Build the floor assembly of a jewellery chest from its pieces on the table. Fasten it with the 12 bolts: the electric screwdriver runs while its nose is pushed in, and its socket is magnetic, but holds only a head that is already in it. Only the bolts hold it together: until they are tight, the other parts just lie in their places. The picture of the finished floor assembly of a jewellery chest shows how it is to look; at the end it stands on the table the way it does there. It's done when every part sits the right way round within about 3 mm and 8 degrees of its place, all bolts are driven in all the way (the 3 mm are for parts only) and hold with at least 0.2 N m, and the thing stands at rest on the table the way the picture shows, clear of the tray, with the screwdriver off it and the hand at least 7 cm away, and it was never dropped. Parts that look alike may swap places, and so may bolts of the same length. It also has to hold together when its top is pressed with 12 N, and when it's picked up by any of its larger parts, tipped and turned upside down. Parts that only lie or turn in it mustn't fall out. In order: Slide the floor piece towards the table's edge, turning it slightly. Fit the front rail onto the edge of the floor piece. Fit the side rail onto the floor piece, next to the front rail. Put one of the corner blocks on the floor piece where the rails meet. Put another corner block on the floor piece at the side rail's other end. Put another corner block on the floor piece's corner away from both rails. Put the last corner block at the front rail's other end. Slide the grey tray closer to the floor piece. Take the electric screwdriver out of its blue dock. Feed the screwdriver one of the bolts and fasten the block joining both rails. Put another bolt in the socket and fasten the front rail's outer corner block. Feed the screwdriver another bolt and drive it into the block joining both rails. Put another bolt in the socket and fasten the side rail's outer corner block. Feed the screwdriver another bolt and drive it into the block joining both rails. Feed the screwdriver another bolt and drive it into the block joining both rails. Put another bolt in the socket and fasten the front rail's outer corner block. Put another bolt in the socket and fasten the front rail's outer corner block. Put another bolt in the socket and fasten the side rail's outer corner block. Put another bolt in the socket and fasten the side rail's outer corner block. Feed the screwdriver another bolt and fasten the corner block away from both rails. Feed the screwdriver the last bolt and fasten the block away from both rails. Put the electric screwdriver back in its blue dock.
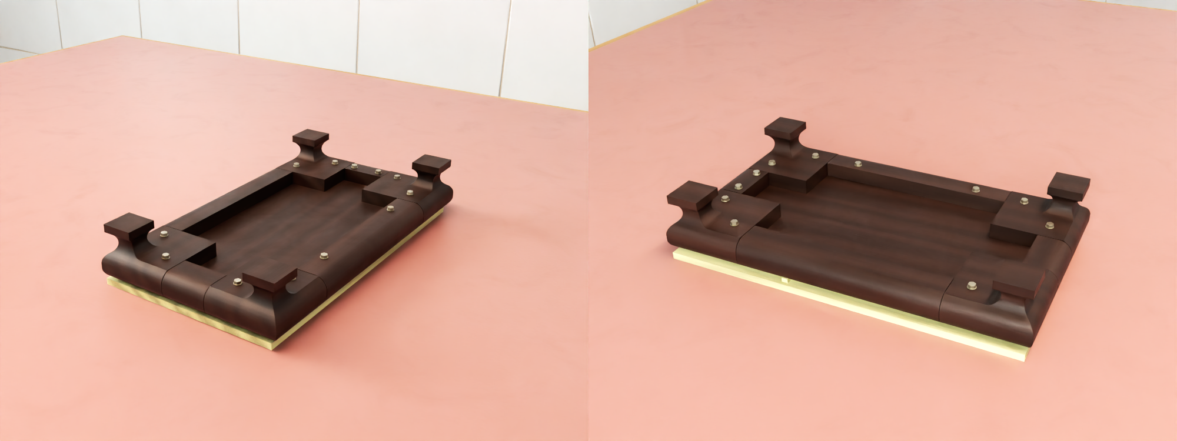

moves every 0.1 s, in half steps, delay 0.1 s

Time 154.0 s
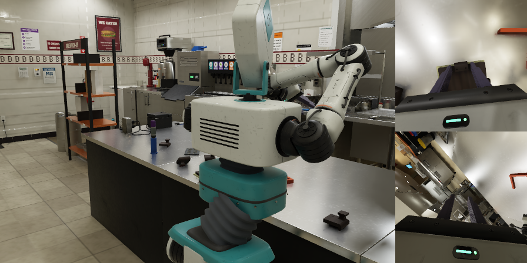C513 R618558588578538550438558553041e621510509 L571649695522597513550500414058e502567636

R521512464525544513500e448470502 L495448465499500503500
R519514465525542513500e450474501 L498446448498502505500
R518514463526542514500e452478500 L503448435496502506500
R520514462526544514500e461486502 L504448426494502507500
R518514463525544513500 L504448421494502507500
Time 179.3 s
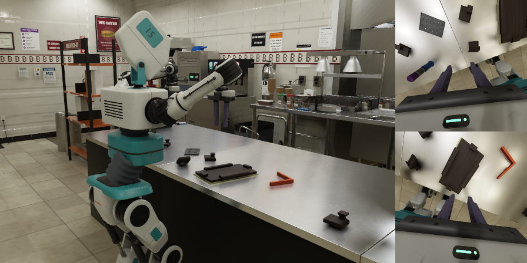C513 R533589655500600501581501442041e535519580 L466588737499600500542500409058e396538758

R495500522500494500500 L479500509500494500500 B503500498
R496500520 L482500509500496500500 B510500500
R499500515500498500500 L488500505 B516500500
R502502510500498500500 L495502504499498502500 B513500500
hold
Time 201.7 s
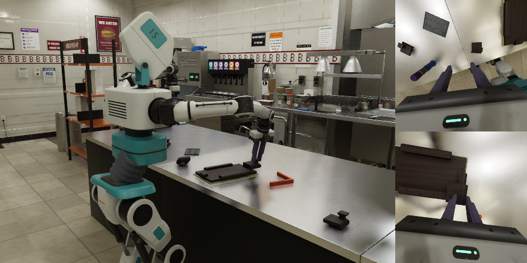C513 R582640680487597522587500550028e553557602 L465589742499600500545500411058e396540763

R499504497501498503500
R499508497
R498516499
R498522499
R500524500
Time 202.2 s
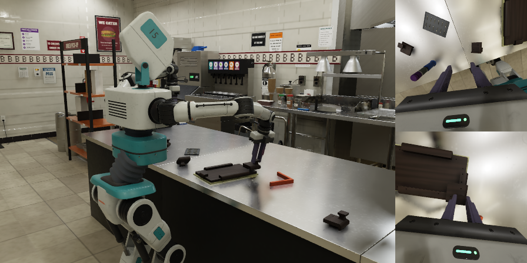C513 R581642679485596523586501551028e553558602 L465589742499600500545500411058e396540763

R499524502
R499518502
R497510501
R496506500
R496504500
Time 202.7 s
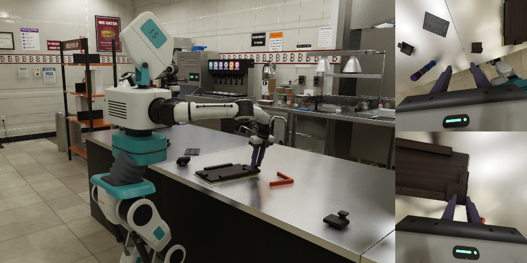C513 R581648680485596523586501551028e553561603 L465589742499600500545500411058e396540763

R496502500
R495502502
hold
hold
R495504502
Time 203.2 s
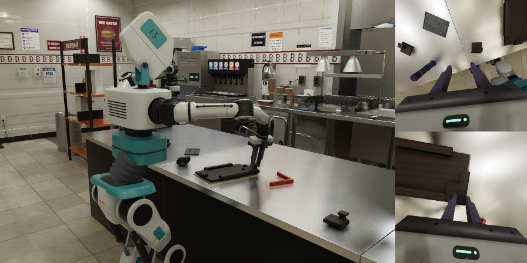C513 R580648680486596522586501551028e553561603 L465589741499600500545500411058e396540763

hold
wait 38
L502504496500504500534
R497502501 L504514493501514503500
R497502501500500500516 L509524487501526503500
L513534480501534503500
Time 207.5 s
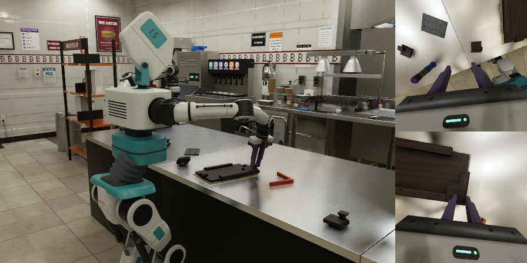C513 R580648680486596522586501550028e553561603 L466590740498600500538501408075e397540763

R500500500 L516542474502542505500
L518548475502548505500
R500498500 L520552474502550505500
R500496500 L518552474502550505500e537512499
R503490499 L518552474503550504500
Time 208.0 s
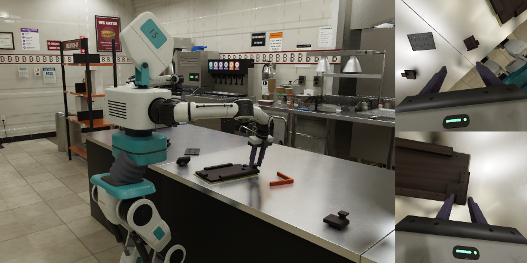C513 R580648680486597522586501551044e553561603 L471603734494600503496503400092e406544763

R505480496 L518552471503550504500
R504470493 L519552469502552505500
R503462490 L522550471502552505500
R503464490 L521548473500550504500
R505470496 L521548473500550504500
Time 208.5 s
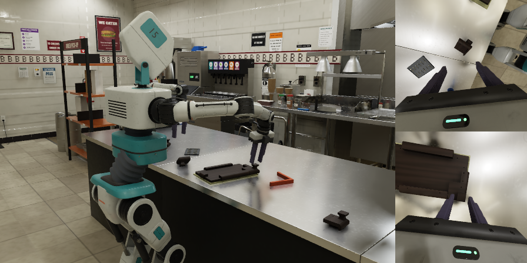C513 R581640678486596522586501550044e553558600 L476617726492599509449504414092e418549762

R503482499 L520552474502550505500
R503492499 L520552474503550504500
R500498500 L518552474503548504500
L518552475502544505500
L516548482501536503500
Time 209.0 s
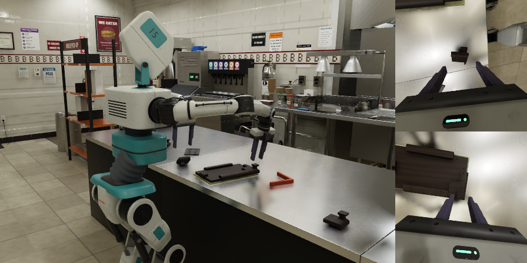C513 R582637677486596522586501550044e553556599 L482631719492599515415501447092e429556758

L511546488499528502500e518514491
L505538494500518500500
L502530501
L499520502
L499506502500500500500
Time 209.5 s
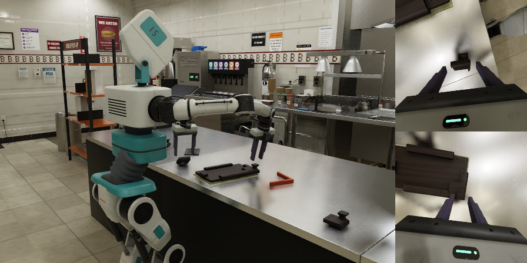C513 R582637677486597522586501551044e553555600 L484642717493598517407500463092e434560756

hold
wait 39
L500502500
L499510502
L498520504
L497528505
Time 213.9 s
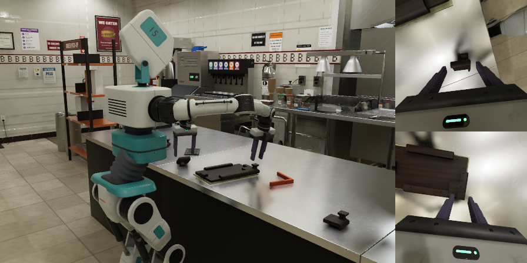C513 R582637677486596522586501550044e553555600 L484643717493598517407500463092e434561756

L498532508
L498530508
L499526506
L498518504
L499510502
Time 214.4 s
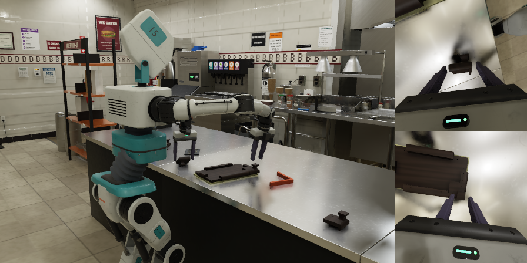C513 R582637678486596522586501550044e553555600 L483651718493598517407500463092e433565756

L500504500
hold
L500500500500500500460
L500500500500500500460
L500500500500500500460
hold
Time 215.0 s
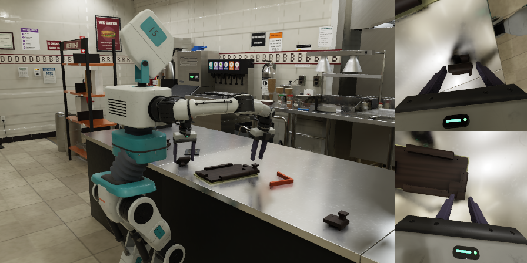C513 R582637677486596522586501550044e553555600 L483652719493598517407500463088e433566756

L500500500500500500460
L500500500500500500490
L500500500500500500490
L500500500500500500490
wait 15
R499498497502500501508 L500498500
R493494492505500507500 L501490498498500499500
R484486483510500515500 L505478494496498498500
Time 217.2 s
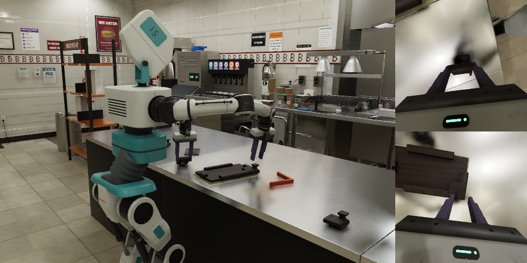C513 R581637677485596523586501550044e553555599 L483652719493598516407500463068e433566756

R476478469516502524500 L516464483490496497500
R467472460522504532500 L527454471480492494500
R461468454525504538500 L541450456469488490500
R458466451528502542500 L553452442461486488500
R460462447530502543500 L562456433455482487500
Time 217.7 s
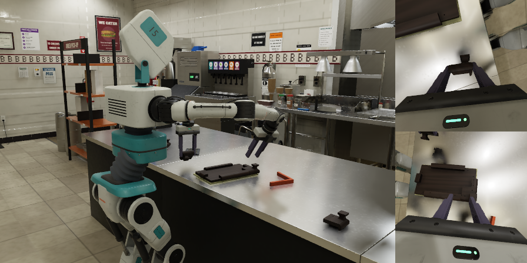C513 R573630667461583541585515550052e552559585 L490641711499600498410498457068e431564757

R459460445530504543500 L567458429451480486500
R459458445530504543500 L570462426452480484500
R458458446530504543500 L573464425452480484500
R462460448528502542500 L576466425450482483500
R463462454525502538500 L578466426450482483500
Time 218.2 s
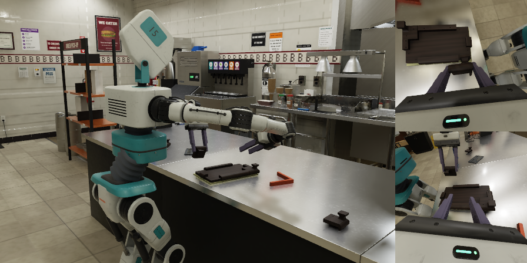C513 R561619652437547562578533553052e547565568 L509630691516588455418486444068e432572756

R467468469522502532500 L578470428452480484500
R468478483516502524500 L578472428452480484500
R474490498509500514500 L578478428450480483500e511564470
R480498503503500506500e497496496 L577482427450480483500
R488500505 L572488432454480485500e510576451
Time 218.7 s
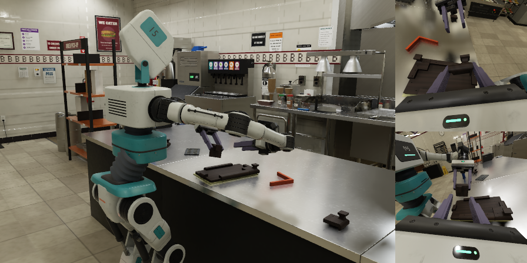C513 R553612647430523568570541558052e543569561 L531623671537556426425471440068e435587750

Re502498501 L566492440459482488500
L552496453467486489500
L537496465475488491500
L517500480
L505500494496498498500
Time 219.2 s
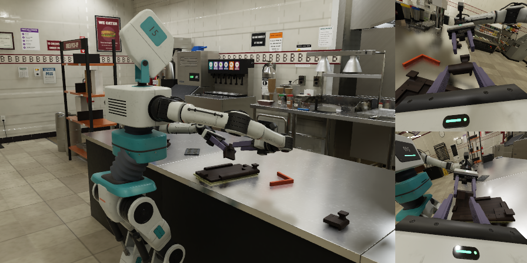C513 R552612647431522568570542558052e543568561 L545621658552527419430459442068e438604736

L500500500
hold
hold
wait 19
R496500503
R491502509
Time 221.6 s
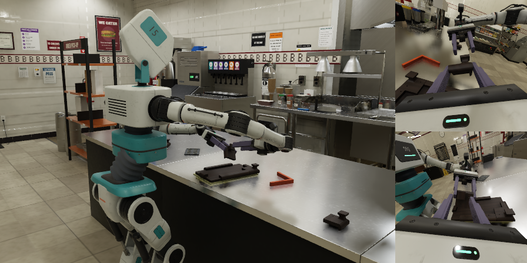C513 R552612647430522568570542558052e543568561 L545621657552526419430459442068e438605735

R485504515
R480506521502498501500
R476508524
R478508525
R481506519
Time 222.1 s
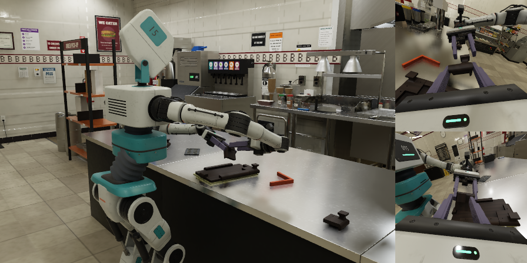C513 R548614652430521568569542559052e543568561 L545621657552526419430459442068e438605735

R487504511
R493502505
hold
hold
R500500500500500500460
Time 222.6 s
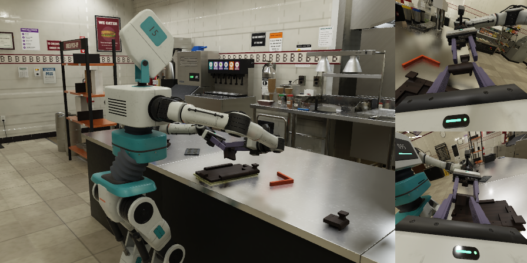C513 R545615655430521568569542559052e543569561 L545621657552526419430459442068e438605735

R500500500500500500460
R500500500500500500460
R500500500500500500460
R500500500500500500490
R500500500500500500490
R500500500500500500490
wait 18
L500500500500500500520
hold
hold
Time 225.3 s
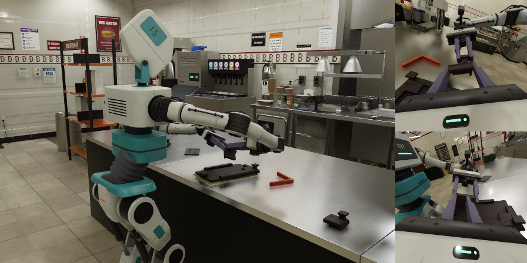C513 R545615655430521568570541559028e543569561 L545621657552526419430459442068e438605735

hold
hold
hold
L499500502
L495498509
L489494517
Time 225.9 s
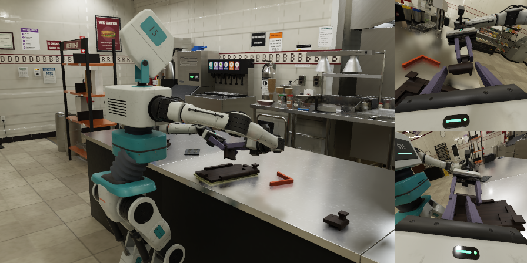C513 R545615655430521568570541559028e543569561 L545621658552526419430459442088e438605735

L482492526
R502498505497504501500 L473490538503502499464
R504498518492510498500 L465492554507504499500
R508498531486516497500 L457494565511508501500
R513500543478524495500 L451500576515512501500
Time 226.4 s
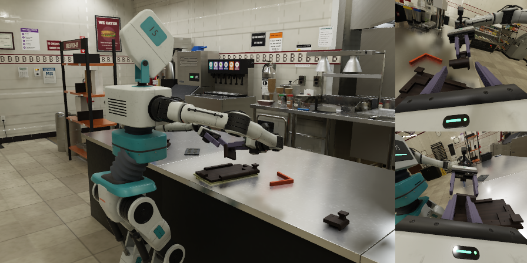C513 R545615658433525570573543553028e543568560 L538618669551529419429461441082e432604742

R517504554471530494500 L450506582520514501500
R517508563469534495500 L449510584524516501500
R519510567467538494500 L449512584526516502500
R521512563465540493500 L451514585526516502500
R522514561465540493500e515472524 L451514585527516501500
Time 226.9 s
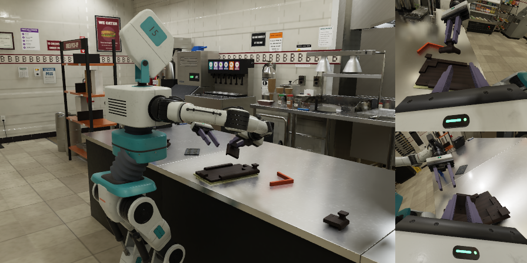C513 R550617674458549576586549515028e542564559 L524621691540547421422472444052e423595752

R520516560467538494500 L450512587527518501500
R518516559467538494500 L447512587526518502500
R519522558465540493500e527450573 L447514587526516502500
R520524556465540493500 L447512587526516502500
R522526552465540493500 L448510590526516502500
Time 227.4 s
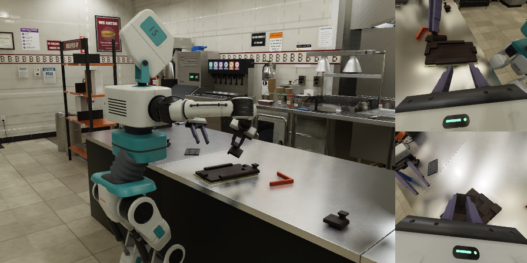C513 R555622690488574566586541469028e548555572 L510624715528565430414485452052e416586759

R521528550464540495500 L453508590526516502500
R520534547464540495500 L451512589528516503500
R519536546467540494500 L449512588526516502500
R517538545468538492500 L448510590526516502500e481468510
R514538541468536492500 L450510591527516501500
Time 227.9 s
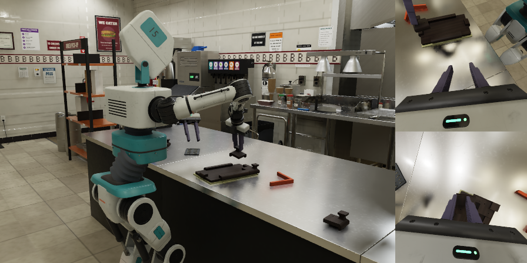C513 R561630704512592538569520430028e550541605 L496627740517581444407494463052e411580762

R511538535471532494500 L453510590527516501500
R507536526480524496500 L452510588526516502500
R505528516488516498500 L453506589528516503500
R503518508494508499500 L453506590528516503500
R500508504 L451508589526516502500
